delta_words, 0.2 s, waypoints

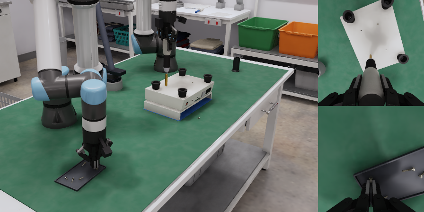R -213 674 986, -8 99 11, -80 0 -60, 2. L 38 404 1492, 0 100 0, 55 0 -84, 34. Camera 704, 0 43 90, 100 -1 0

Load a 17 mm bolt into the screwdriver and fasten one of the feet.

R down 3 tipaway 0 close 2 L down 6 tipaway 0 close 10
